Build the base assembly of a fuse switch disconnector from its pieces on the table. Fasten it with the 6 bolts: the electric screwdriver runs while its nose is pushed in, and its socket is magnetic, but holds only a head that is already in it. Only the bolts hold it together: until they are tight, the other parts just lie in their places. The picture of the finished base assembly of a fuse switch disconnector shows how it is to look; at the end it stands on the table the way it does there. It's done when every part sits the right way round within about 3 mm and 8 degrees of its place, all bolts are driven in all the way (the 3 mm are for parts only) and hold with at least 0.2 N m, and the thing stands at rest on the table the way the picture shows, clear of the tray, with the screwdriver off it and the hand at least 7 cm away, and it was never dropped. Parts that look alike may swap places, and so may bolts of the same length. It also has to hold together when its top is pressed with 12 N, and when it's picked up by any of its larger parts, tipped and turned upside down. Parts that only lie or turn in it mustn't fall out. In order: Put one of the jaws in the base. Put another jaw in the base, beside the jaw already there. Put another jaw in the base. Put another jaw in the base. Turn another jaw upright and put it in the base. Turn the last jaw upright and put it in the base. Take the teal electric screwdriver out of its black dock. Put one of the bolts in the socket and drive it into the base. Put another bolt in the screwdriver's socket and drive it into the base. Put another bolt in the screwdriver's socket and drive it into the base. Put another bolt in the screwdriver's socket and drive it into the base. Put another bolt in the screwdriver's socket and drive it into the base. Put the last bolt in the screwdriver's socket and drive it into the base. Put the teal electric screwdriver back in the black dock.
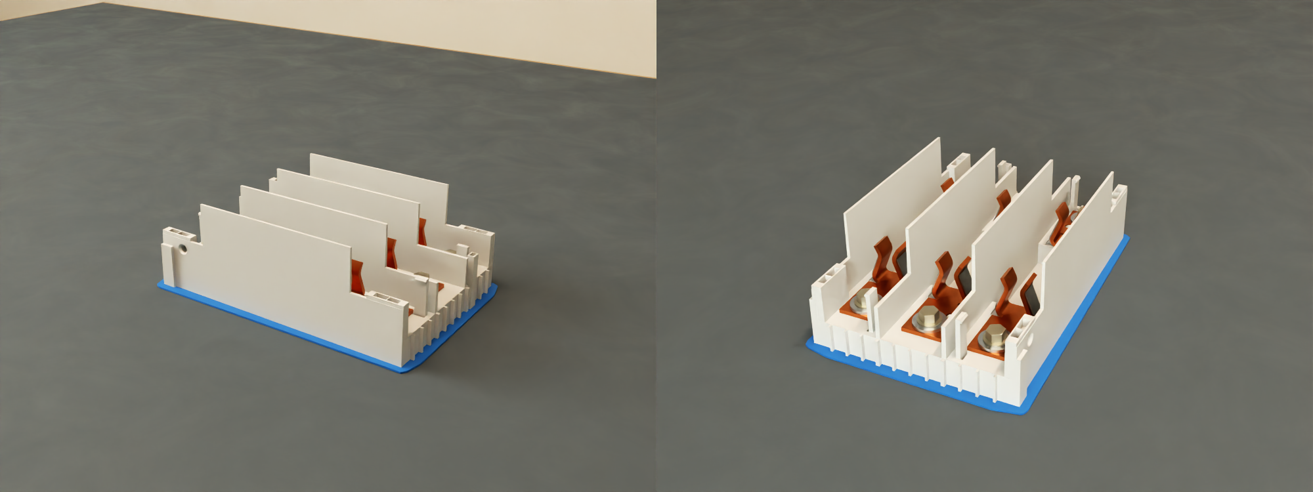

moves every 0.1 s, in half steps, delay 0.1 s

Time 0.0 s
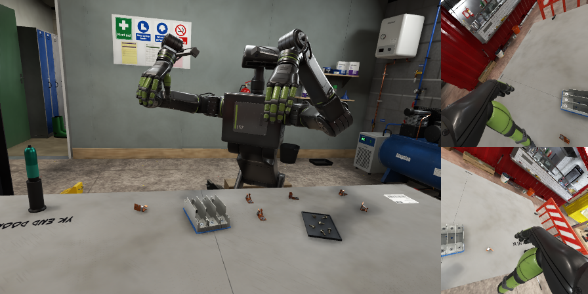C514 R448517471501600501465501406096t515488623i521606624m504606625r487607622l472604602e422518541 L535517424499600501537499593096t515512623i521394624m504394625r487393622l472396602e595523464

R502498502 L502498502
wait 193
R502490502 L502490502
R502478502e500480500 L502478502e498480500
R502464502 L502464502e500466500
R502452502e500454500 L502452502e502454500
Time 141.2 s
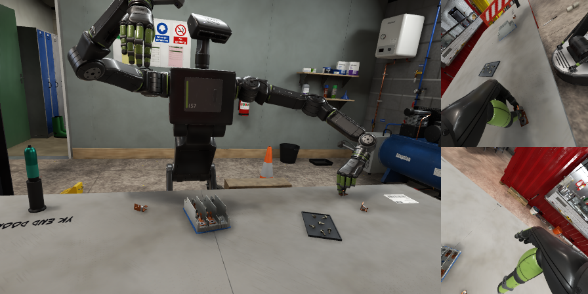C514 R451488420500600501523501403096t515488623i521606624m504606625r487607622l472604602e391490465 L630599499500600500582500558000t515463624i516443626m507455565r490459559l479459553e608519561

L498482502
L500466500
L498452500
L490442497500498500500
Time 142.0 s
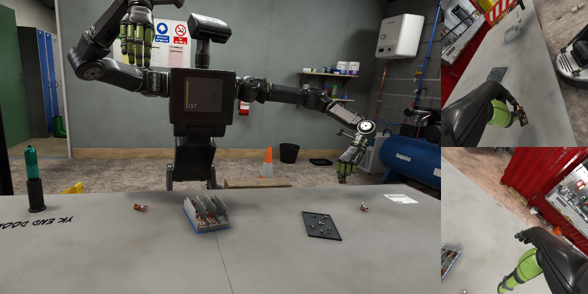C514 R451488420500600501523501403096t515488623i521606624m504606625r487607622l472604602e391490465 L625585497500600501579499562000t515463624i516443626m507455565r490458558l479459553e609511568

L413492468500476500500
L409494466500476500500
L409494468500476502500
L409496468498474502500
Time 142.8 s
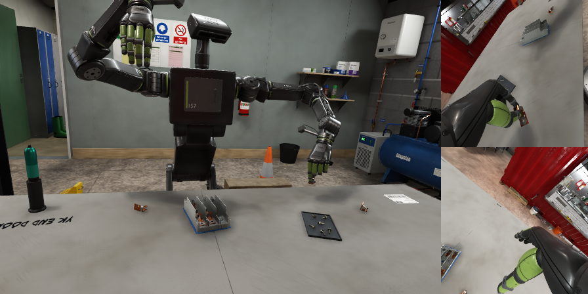C514 R451488420500600501523501403096t515488623i521606624m504606625r487607622l472604602e391490465 L588583483500600501552499585000t515463624i516443626m507455565r490458558l479459553e608508572

L403496467500474500500
L409496468500474500500
L411494468498474500500e497542442
L407494467498474500500
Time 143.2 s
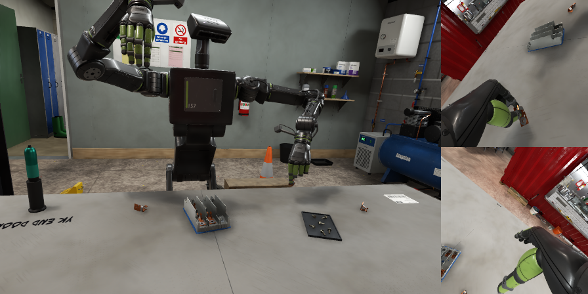C514 R451488420500600501523501403096t515488623i521606624m504606625r487607622l472604602e391490464 L565583475500600502534499594000t515463624i516443626m507455565r490458558l479459553e608518561

L405494465498472500500
L405496465500472500500t502493498
L407496467500474500500
L404496469500474500500
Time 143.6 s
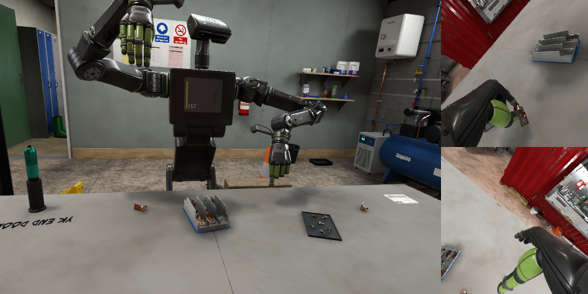C514 R451488420500600501523501403096t515488623i521606624m504606625r487607622l472604602e391490464 L548582468499600501517499599000t515462624i516443626m507455565r490458558l479459553e605528547

L406496471500474500500t501493498
L408496472500474500500
L408494470498476500500
L407494467498476498500
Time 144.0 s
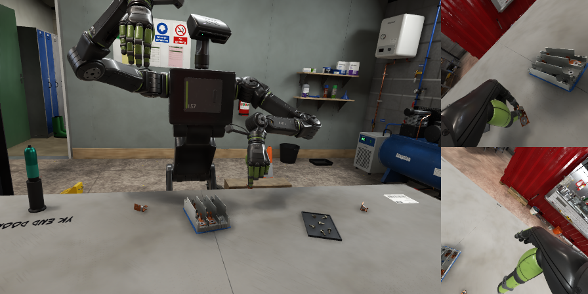C514 R451488420500600501523501403096t515488623i521606624m504606625r487607622l472604602e391490465 L525582460499600501495499600000t516463624i516443626m507455565r490458558l479459553e588544521

L407496467500474498500
L407494465500474500500e394518424
L411494466500476500500
L416498470500478500500
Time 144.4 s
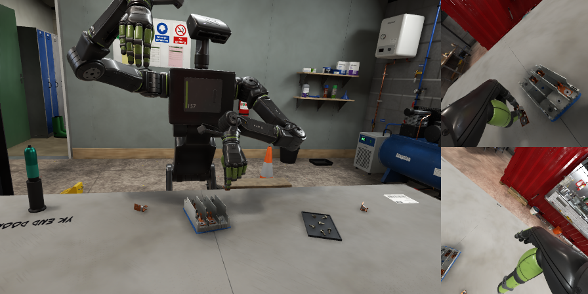C514 R451488420500600501523501403096t515488623i521606624m504606625r487607622l472604602e391489465 L507581453499600501478499598000t516463624i516444626m507455565r490458558l479459553e571549507

L426506477500480500500
L445510483498486500500
L467514489498490500500
L486514495
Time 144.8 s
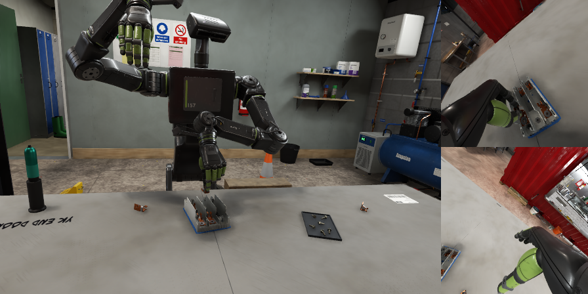C514 R450488420500600501522501403096t515488623i521606624m504606625r487607622l472604602e391489465 L491582447499600501464499593000t516463624i516444626m507455565r490458558l479459553e552551499

L498510500
hold
L502500502
Lt500493498
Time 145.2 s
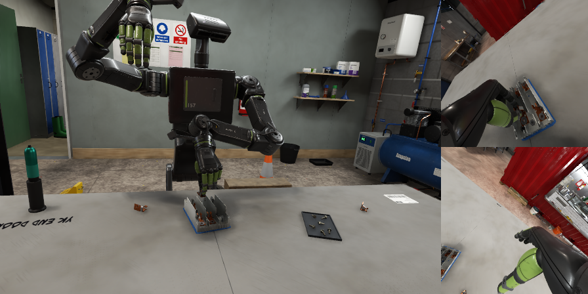C514 R451488420500600501522501403096t515488623i521606624m504606625r487607622l472604602e391489465 L490585446499600501462499593000t516463624i516444626m507455565r490458558l479459553e549552499

hold
hold
Lt501493498
hold
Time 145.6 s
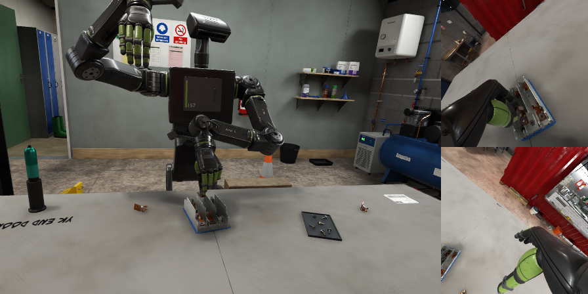C514 R451488420500600501523501403096t515488623i521606624m504606625r487607622l472604602e391489465 L490585446499600501462499593000t515463624i516444626m507455565r490458558l479459553e549552499

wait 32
L502504502500498500500
L502512504500496500500
L502524504500496500500e500506502
L502530502500496502500t502493498
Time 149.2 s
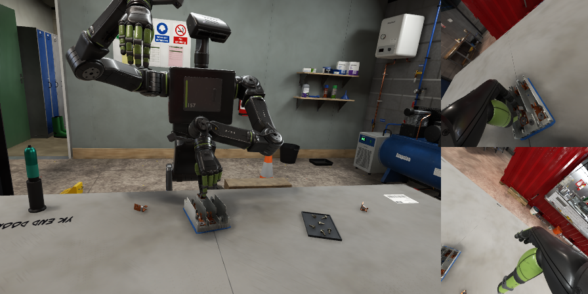C514 R450488420500600501522501403096t515488623i521606624m504606625r487607622l472604602e391489465 L490588446499600501460499592000t515463624i516444626m507455565r490458558l479459553e549553499

L502530500
L502526502498498500500
L500518504t501493498
L500510502500500500500
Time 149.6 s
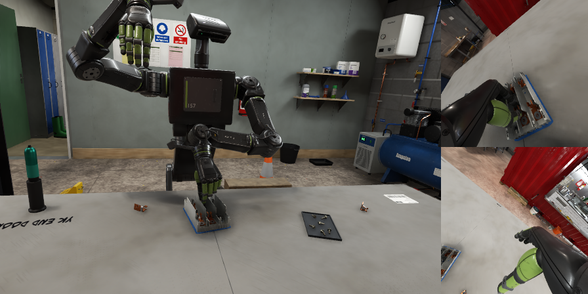C514 R451488420500600501523501403096t515488623i521606624m504606625r487607622l472604602e391489465 L490594446499600500459499591000t516463625i516444626m507455565r490458558l479459553e549555500

L500504500
hold
hold
hold
Lt500493498
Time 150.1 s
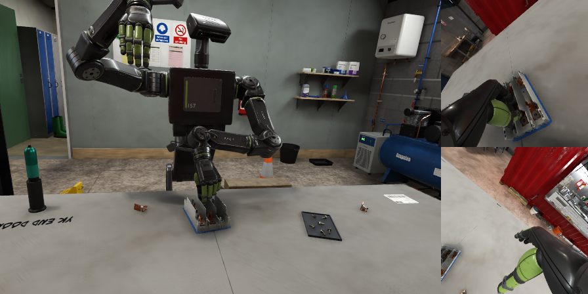C514 R451488420500600501523501403096t515488623i521606624m504606625r487607622l472604602e391489465 L489595446499600501459499591000t516463625i516444626m507455565r490458558l479459553e548556501

hold
hold
Lt501493498
hold
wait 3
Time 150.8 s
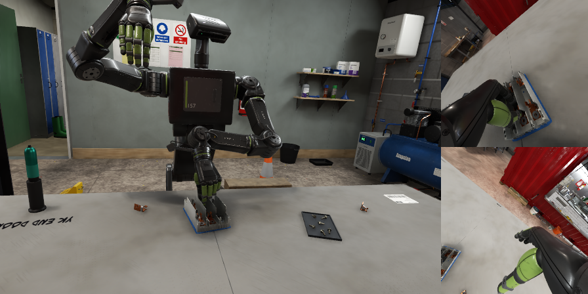C514 R451488420500600501523501403096t515488623i521606624m504606625r487607622l472604602e391489465 L489595446499600501459499591000t516463625i516444626m507455565r490458558l479459553e548556501

hold
L502502502
L504504502
L504506502
L504506502
L502498502
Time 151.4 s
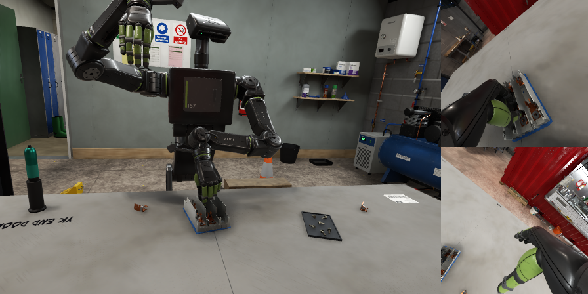C514 R451488420500600501523501403096t515488623i521606624m504606625r487607622l472604602e391489465 L490596446499600500459499591000t516463625i516444626m507455565r490458558l479459553e549556501

L502496502i501507498
hold
hold
hold
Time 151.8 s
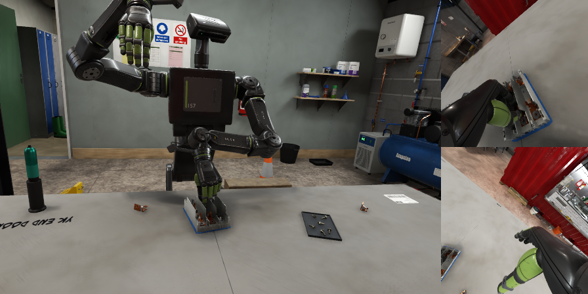C514 R451488420500600501523501403096t515488623i521606624m504606625r487607622l472604602e391489465 L490596446499600501459499591000t516463625i516444626m507455565r490458558l479459553e549556501

hold
hold
L502498502t501494498i501506498
Lt500498499i500502499
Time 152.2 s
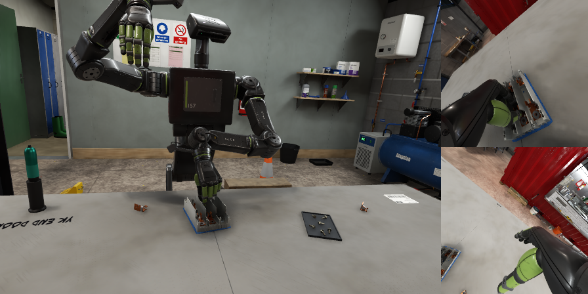C514 R451488420500600501523501403096t515488623i521606624m504606625r487607622l472604602e391489465 L490596446499600501459499591000t516463625i516444626m507455565r490458558l479459553e549556501

Lt500501500i500499500
Lt500503500i500497500
Lt500505500i499495500
L502498502t500509500i499491500m500500502r500501502l500501502
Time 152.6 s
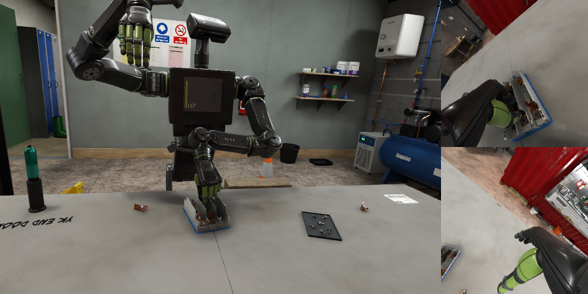C514 R451488420500600501523501403096t515488623i521606624m504606625r487607622l472604602e391489465 L490596446499600501459499591001t515465625i516442626m507455565r490458558l479459553e549556501

Lt500506500i499493500m500499504r500503503l500501504
Lm500501506r500503504
Lm500500504r500502503l500501504
Lr500500502
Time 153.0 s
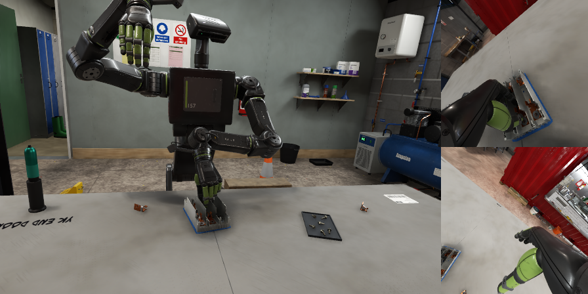C514 R451488420500600501523501403096t515488623i521606624m504606625r487607622l472604602e391489465 L490596446499600501459499591012t515472625i515434626m507455569r490461561l478460556e549556501

L502496502i500501500m500500502r500500502l500500502
L502492502
L502484502r500499501l501500501
L500470502m500500502r500499501
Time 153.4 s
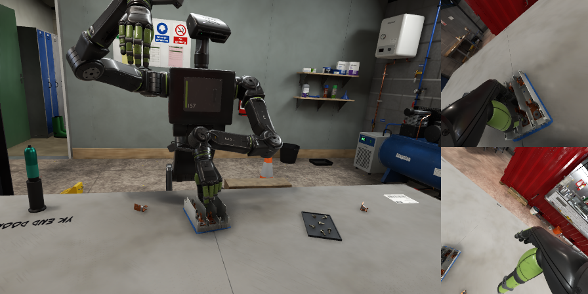C514 R451488420500600501523501403096t515488623i521606624m504606625r487607622l472604602e391489465 L490594446499600501459499591012t515472625i515435626m507456572r490461564l478461559e549556501

L500456502r500499501
L500454502r500499501
L502464502r500499501
L502478502
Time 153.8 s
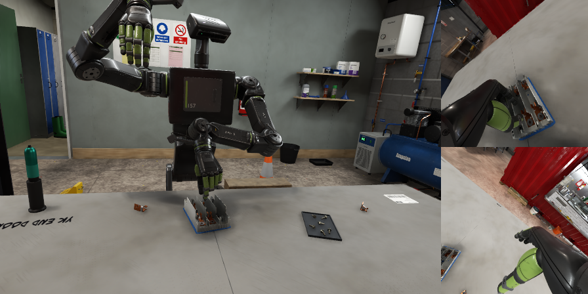C514 R451488420500600501523501403096t515488623i521606624m504606625r487607622l472604602e391489465 L490587446499600500459499591012t515472625i515435626m507456574r490460565l479461560e549554499

hold
hold
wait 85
L504494502t500501500i500499500
L508486503500502500500
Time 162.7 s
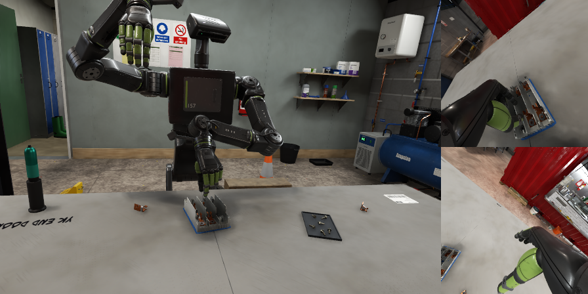C514 R451488420500600501523501403096t515488623i521606624m504606625r487607622l472604602e391489465 L490585446499600501459499591012t515472625i515435626m507456574r490460566l479461560e549553499

L524482504500504500500
L543482508498508498500
L565486512498512496500e567484516
L583494514501516494500
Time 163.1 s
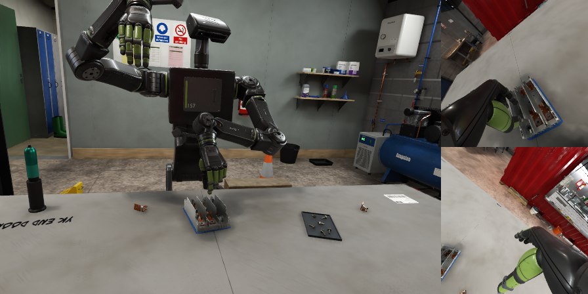C514 R450488420500600501523501403096t515488623i521606624m504606625r487607622l472604602e391489465 L495582447500600500462500592013t515473625i515434626m507456574r490460566l479461560e554552500

L595500513501518494500
L597500513499518494500
L599502515499518492500
L597504515501518492500e585470558
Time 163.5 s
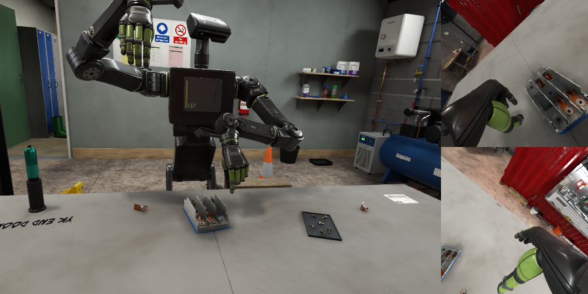C514 R451488420500600501523501403096t515488623i521606624m504606625r487607622l472604602e391489465 L514582449504600499474502597013t515473625i515434626m507456574r490460566l479461560e573548508

L597506515501518494500
L599506515499518494500
L599506517499518494500
L599506519501518492500
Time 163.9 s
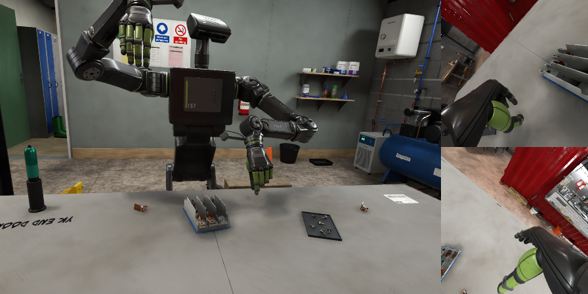C514 R451488420500600501523501403096t515488623i521606624m504606625r487607622l472604602e391489465 L536583452510600498488503599013t515473625i515434626m507456574r490460566l479461560e590542523

L597504517501518492500e554452573
L597506515499518494500
L597504515499518494500
L597504517501518494500
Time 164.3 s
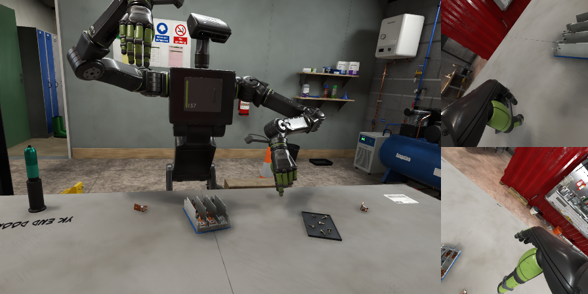C514 R451488420500600501523501403096t515488623i521606624m504606625r487607622l472604602e391489465 L557585455515599496502504600013t515473625i515434626m507456574r490460566l479461560e602532539

L597504517499518494500
L599504515499518494500
L599506513499518492500
L598504509499518492500
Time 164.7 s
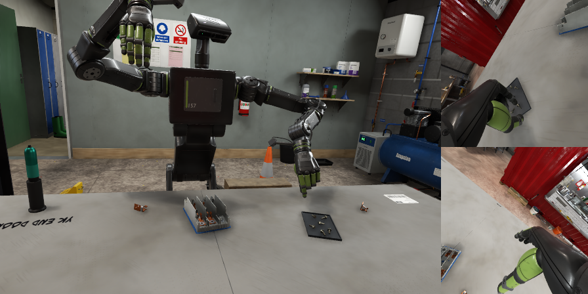C514 R451488420500600501523501403096t515488623i521606624m504606625r487607622l472604602e391489465 L579586459519598494516503599013t515473625i515434626m507456574r490460566l479461560e607523553

L597506511501518494500
L599504513499518494500
L599504515499520492500
L599504517499520492500
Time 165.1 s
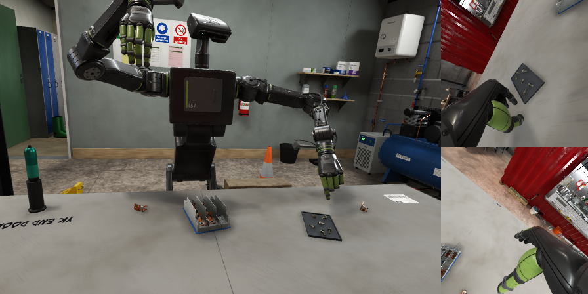C514 R451488420500600501523501403096t515488623i521606624m504606625r487607622l472604602e391489465 L604588461523597490531503595013t515473625i515434626m507456574r490460566l479461560e609516561

L597506515499518492500
L593506513499518492500
L587506514501520492500
L579504515501518494500
